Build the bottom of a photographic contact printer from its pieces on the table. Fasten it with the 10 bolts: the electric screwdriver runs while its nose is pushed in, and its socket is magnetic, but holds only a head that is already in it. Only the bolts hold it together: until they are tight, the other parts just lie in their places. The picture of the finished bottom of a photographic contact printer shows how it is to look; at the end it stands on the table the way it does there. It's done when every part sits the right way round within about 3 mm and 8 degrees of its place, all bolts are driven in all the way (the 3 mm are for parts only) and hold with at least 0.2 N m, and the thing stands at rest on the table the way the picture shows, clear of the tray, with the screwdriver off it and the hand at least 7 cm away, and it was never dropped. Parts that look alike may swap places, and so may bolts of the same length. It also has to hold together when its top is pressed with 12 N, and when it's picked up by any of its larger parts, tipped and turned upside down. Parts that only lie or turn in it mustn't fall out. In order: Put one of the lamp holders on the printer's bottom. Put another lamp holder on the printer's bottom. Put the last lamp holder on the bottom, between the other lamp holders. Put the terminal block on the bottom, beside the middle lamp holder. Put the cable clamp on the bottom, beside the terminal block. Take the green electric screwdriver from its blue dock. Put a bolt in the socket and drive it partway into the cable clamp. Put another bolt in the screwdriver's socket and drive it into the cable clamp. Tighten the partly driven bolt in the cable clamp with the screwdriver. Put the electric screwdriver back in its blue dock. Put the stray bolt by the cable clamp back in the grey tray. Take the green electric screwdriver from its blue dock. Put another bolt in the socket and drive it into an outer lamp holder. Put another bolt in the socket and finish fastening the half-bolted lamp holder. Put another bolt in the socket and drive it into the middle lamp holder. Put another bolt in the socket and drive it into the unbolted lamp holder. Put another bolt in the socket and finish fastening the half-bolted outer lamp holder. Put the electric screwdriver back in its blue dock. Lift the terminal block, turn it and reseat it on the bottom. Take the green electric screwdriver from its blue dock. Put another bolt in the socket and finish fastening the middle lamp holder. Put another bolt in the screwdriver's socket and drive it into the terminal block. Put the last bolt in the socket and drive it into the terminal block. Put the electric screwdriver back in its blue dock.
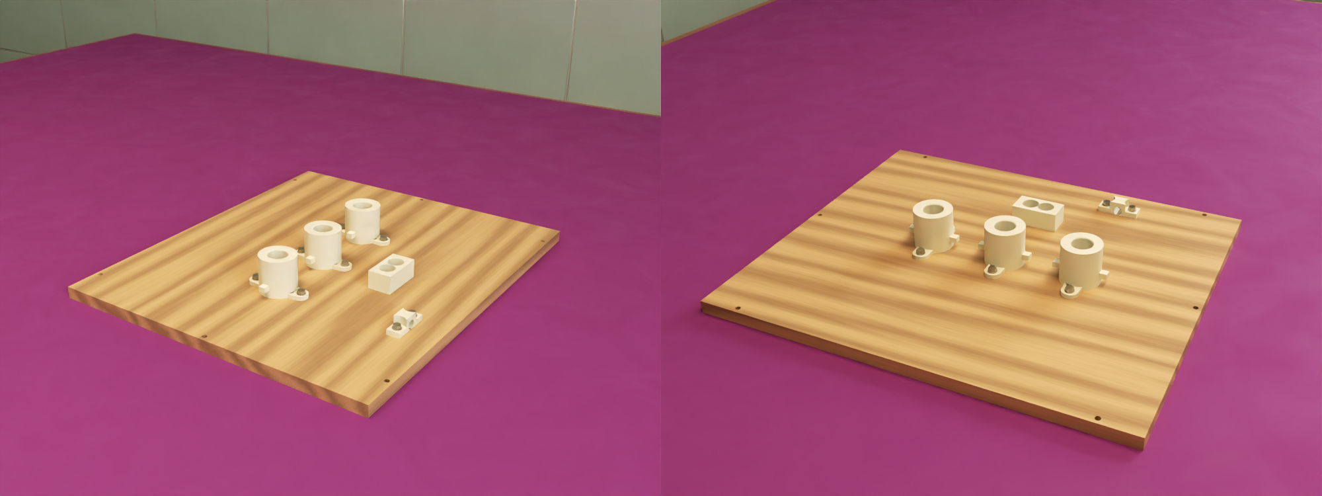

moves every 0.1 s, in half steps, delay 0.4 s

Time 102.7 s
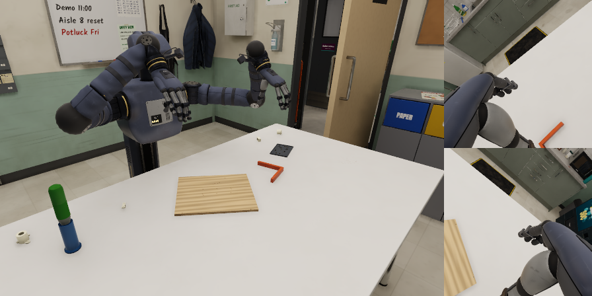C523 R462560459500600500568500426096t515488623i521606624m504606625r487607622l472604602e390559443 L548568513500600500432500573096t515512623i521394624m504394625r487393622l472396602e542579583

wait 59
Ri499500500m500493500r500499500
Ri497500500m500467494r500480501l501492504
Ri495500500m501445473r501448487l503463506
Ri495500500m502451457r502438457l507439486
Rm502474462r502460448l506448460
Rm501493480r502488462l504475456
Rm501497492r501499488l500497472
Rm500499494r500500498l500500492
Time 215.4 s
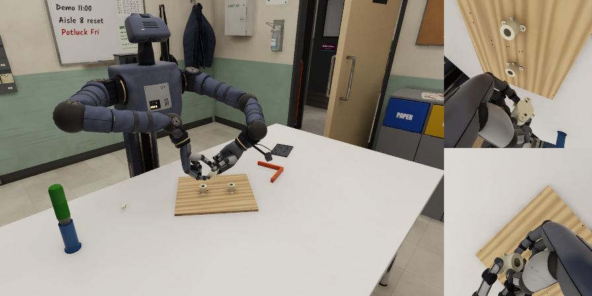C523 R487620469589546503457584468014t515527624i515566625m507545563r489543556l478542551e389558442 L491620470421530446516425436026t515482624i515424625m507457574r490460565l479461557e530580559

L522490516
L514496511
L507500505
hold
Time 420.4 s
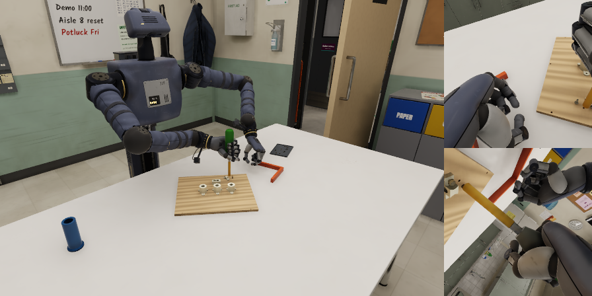C523 R516621502558508419580515558000t536562603i520534573m505533572r492528569l479527568e427586465 L532645530470591471432501573003t518467607i518440608m506457575r490459566l478461559e533572637

hold
Rr498516486
R497500499
R496500500
R496500502
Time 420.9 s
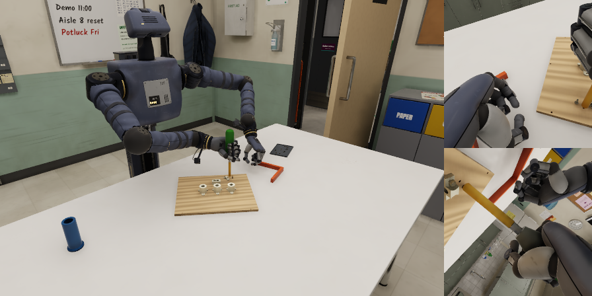C523 R516621502558508419580514558000t536562603i520534572m505533572r491528569l479527568e427586465 L532645530470591471432501573003t518467607i518440608m506457575r490459566l478461559e533572637

R499500503
hold
R497500499
R499500498
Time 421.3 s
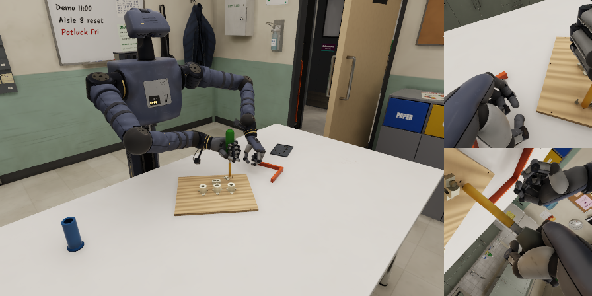C523 R516621502558508419580514558000t536562603i519534572m505533572r491528568l479527568e426587465 L532645530470591471432501573003t518467607i518440608m506457575r490459566l478461559e533572637

hold
hold
hold
hold
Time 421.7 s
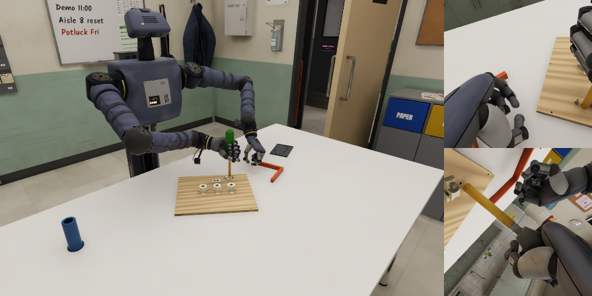C523 R516622502558508419580514558000t536562603i519534572m505533572r491528568l479527568e426587465 L532645530470591471432501573003t518467607i518440608m506457575r490459566l478461559e533572637

hold
hold
hold
hold
hold
hold
Rm500512484
Ri502509484
hold
Rl500512478
hold
hold
hold
hold
Rl499511478
hold
Rm499512483
hold
hold
hold
hold
Rm500512483
hold
hold
hold
Rr498516487
hold
Ri501509483
Rr498516486
hold
hold
hold
hold
hold
hold
hold
hold
Rl500511477
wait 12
Ri502509484l500511478
hold
hold
hold
hold
hold
hold
hold
hold
Rl499511478
hold
hold
hold
Rl500511478
hold
hold
hold
hold
hold
Ri501509483
hold
hold
hold
hold
hold
hold
hold
Rm500512482
Rr497516486
hold
Rl499511478
hold
hold
Rr498516486
Rm499512483
hold
hold
R500496500
R500488500
R496482497
R491480491501500502500
R484482481i502509484
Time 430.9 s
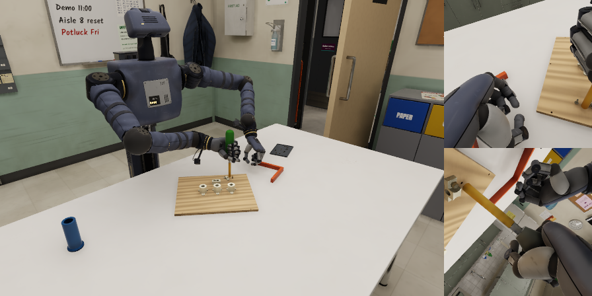C523 R516622502558508419580514558000t536562603i519534572m505533572r491528568l479527568e426587465 L532645530470591471432501573003t518467607i518440608m506457575r490459566l478461559e533572637

R477490474m500512483e481482476
R476502472r498516486l500511477
R485512481
R494520492
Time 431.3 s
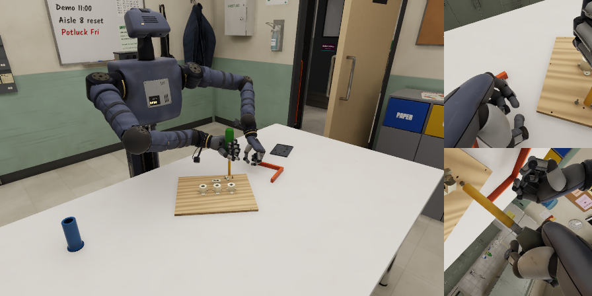C523 R515619501558508419580515558000t536562603i519534572m505533572r491528568l479527568e426585464 L532645530470591471432501573003t518467607i518440608m506457575r490459566l478461559e533572637

R499520498
R500514500
R503508501
R505502502
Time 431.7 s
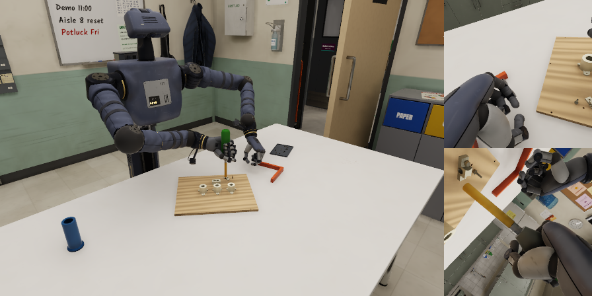C523 R511619496558508419580515558000t536562603i520534572m505533572r491528568l479527568e421584460 L532645530470591471432501573003t518467607i518440608m506457575r490459566l478461559e533572637

R508498503
R508498503
R506498503
R506498503
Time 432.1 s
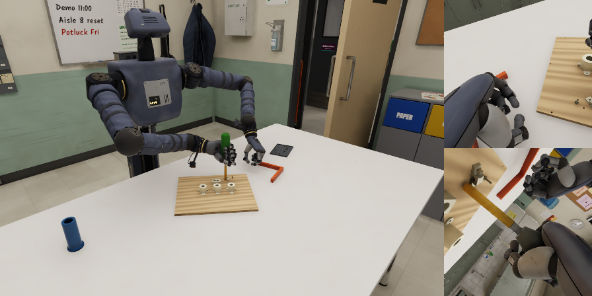C523 R512623496558508419580515558000t536562603i520534572m505533572r491528568l479527568e421586460 L532645530470591471432501573003t518467607i518440608m506457575r490459566l478461559e533572637

R506498503
R505498506
R505498506
R505498506l500511478
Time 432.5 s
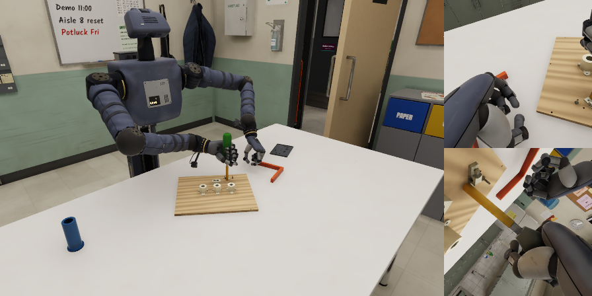C523 R513623496558508419580515558000t536562603i520534572m505533572r491528568l479527568e422586461 L532645530470591471432501573003t518467607i518440608m506457575r490459566l478461559e533572637

R505498506
R504498507
R503498505
R502498504
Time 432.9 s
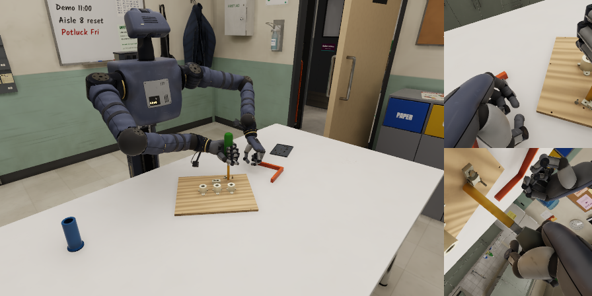C523 R515623497558508419580515558000t536562603i520534572m505533572r491528568l479527568e423586462 L532645530470591471432501573003t518467607i518440608m506457575r490459566l478461559e533572637

hold
Ri501509484
R498498501
hold
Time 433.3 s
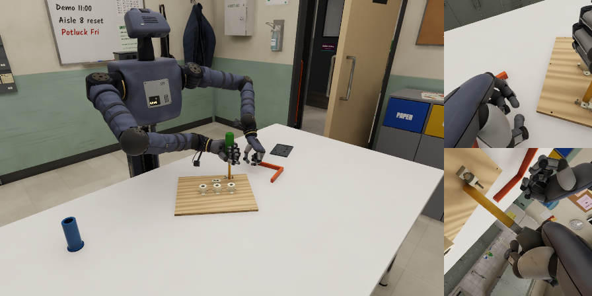C523 R516623498558508419580515558000t536562603i520534573m505533572r491528568l479527568e424587463 L532645530470591471432501573003t518467607i518440608m506457575r490459566l478461559e533572637

hold
hold
hold
Rr498516487
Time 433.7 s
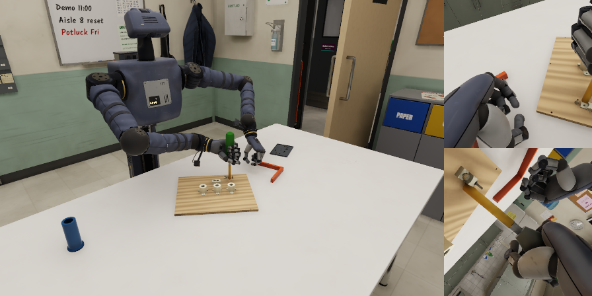C523 R516623499558508419580515558000t536562603i519534573m505533572r491528568l479527568e425587463 L532645530470591471432501573003t518467607i518440608m506457575r490459566l478461559e533572637

hold
Rl499511478
hold
Rr498516486
hold
hold
hold
hold
Rl500511478
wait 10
Ri502509483
hold
hold
hold
hold
hold
hold
hold
R501498502
R502498504
R500498504
R500498504
hold
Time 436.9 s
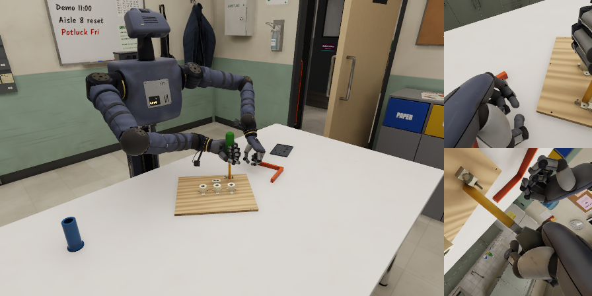C523 R516623499558508419580515558000t536562603i520534572m505533572r492528569l479527568e425587463 L532645530470591471432501573003t518467607i518440608m506457575r490459566l478461559e533572637

hold
hold
hold
hold
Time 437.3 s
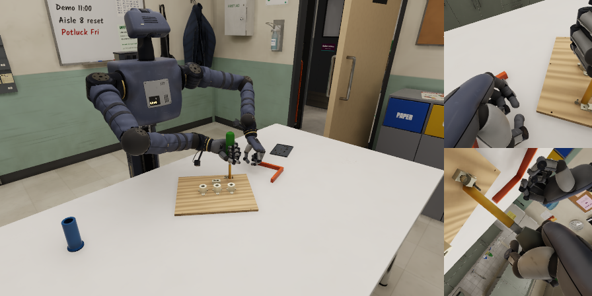C523 R516623499558508419580515558000t536562603i520534572m505533572r492528569l479527568e425587464 L532645530470591471432501573003t518467607i518440608m506457575r490459566l478461559e533572637

Rr497516486
hold
Rl499511478
hold
hold
hold
Rr498516486
hold
hold
hold
Ri501510484
Rl500511478
hold
hold
hold
hold
hold
hold
hold
hold
hold
hold
hold
Rm500512484r498516487
hold
hold
hold
Rr498516486
Ri502509483
Rm499512483
hold
hold
hold
hold
hold
Rm500512483
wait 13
Rl499511478 L504498507
L513494516502500499500
R499496498 L526488529503500496500
R500490496 L538482543502500495500
R500480496e503480494 L551478555503500492500
R501468497 L563476564504500491500
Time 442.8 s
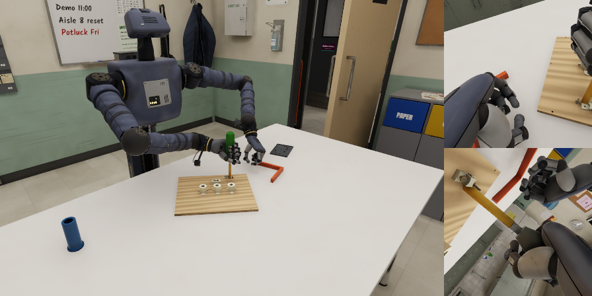C523 R516623499558508419580515558000t536562603i520534572m505533573r491528569l479527568e425587464 L532645531470591471432501574003t518467607i518440608m506457575r490459566l478461559e533572637

R500454500 L567474569504502491500
R499442498503502501500l500511478 L565474572504500491500
R501438493511502499500 L563480573506500490500
R505442484521504496500e493474483 L563488573506500490500
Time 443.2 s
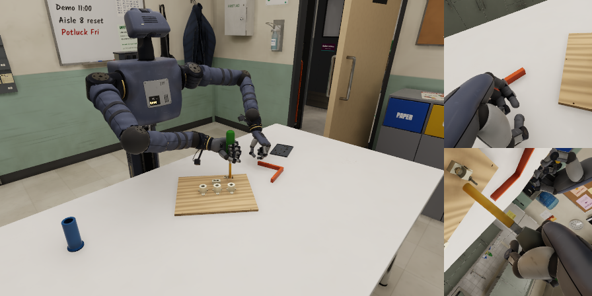C523 R517620499558508419580515558000t536562603i520534572m505533573r491528569l479527568e425585463 L542641541474593473432502574003t518467607i518440608m506457575r490459566l478461559e531565644

R509456475532508492500 L566498571506500490500
R515468468542512490500 L566508571504500491500
R517482464551514489500 L567518573504502491500
R516490462556516487500e475520495 L566522574506502490500
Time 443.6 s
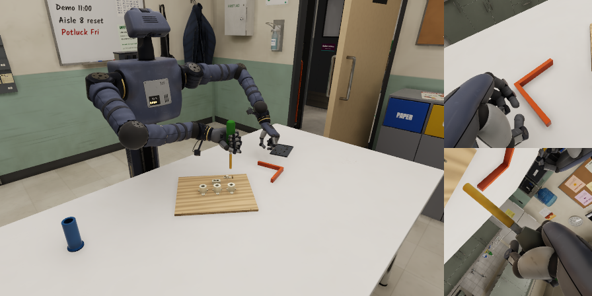C523 R517609498557511419581511558000t536562603i520534572m505533573r491528569l479527568e425580461 L556637556480595477433504574003t518467607i518440608m506457575r490459566l478461559e526557652

R516500467560516485500 L559520566507500492500
R517506473561516484500 L551518555505500493500
R518514479560516485500 L537516541503500494500
R521516484560516485500i501509484e491538514 L526510529502500495500
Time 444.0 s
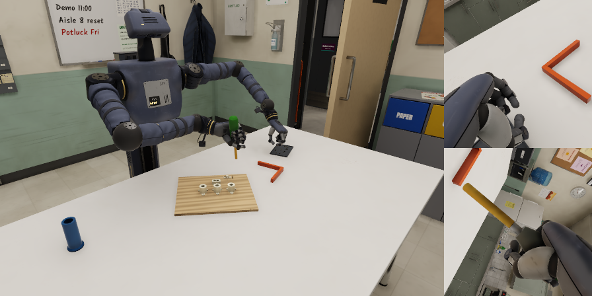C523 R520604491551533421586487550000t536562603i520534572m505533573r491528569l479527568e421580458 L571639572487597480433506574003t518467607i518440608m506457575r490459566l478461559e522553656

R522518495560516485500 L514504518
R522520504560516485500
R521520510553514486500
R517520511545514488500e502534526
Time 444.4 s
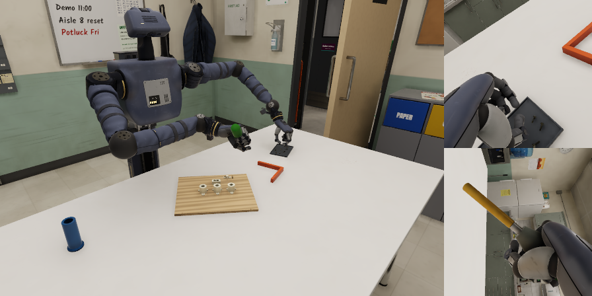C523 R524607486548560436587459527000t536562603i520534573m505533573r491528569l479527568e417588459 L581643583491598483433507574003t518467607i518440608m506457575r490459566l478461559e523553655

R513514511534510491500
R507508510524506494500 L500500500
R504502507514504497500
hold
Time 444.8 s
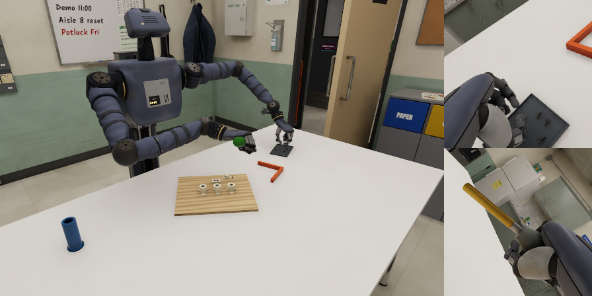C523 R529613487549577459583445497000t536562603i519534573m505533573r491528569l479527568e416597464 L582643584492598483434507574003t518467607i518440608m506457575r490459566l478461559e523554655

hold
R500496500
Rl499511478
hold
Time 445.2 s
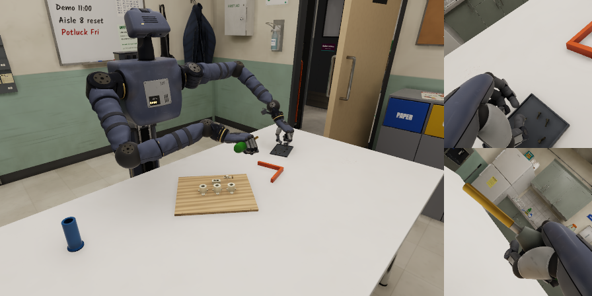C523 R531615489551581469581443484000t536562603i519534573m505533573r491528569l479527568e416601468 L582643584492598484434507574003t518467607i518440608m506457575r490459566l478461559e523554655

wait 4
Rl500511478
Ri502509483
hold
L497500499
L494510497500502500500
L490524494
L486538489500502500500
L484546486
Rm500512482 L487542489500502500500
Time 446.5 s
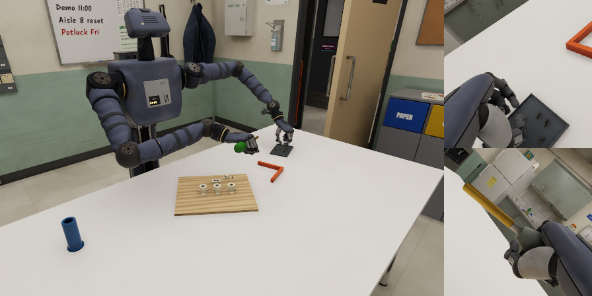C523 R531615489551580469581443484000t536562603i520534573m505533573r491528569l479527568e417601468 L582644584492598483434507575003t518467607i518440608m506457575r490459566l478461559e523554655

L493532495
L497520499
L498510501
hold
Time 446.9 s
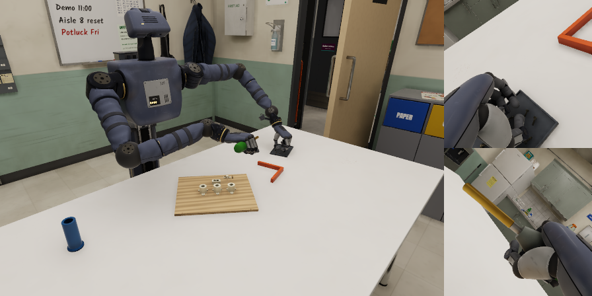C523 R531615489551580469581443484000t536562603i520534573m505533573r491528569l479527568e417601468 L579652581491598484435507576003t518467607i518440608m506457575r490459566l478461559e525557653

Rm499512483
Lt499497500i500505500
Lt500496500
Li501506500
